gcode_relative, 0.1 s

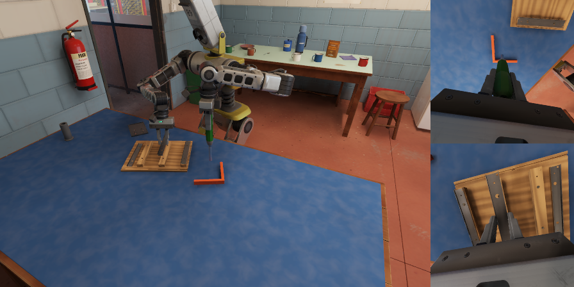R 455 69 89, 18 17 -97, 69 -72 0, 24. L 401 339 267, 0 0 -100, -83 -56 0, 28. Base. Camera 977 959 734, -59 -60 -55, -71 70 -1

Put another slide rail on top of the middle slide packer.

T1 G91 G1 X0.0 Y0.3 Z-2.5 A0.0 B0.0 C0.0 S0.2
T2 G91 G1 X0.0 Y0.0 Z0.0 A0.0 B0.0 C0.0 S0.0
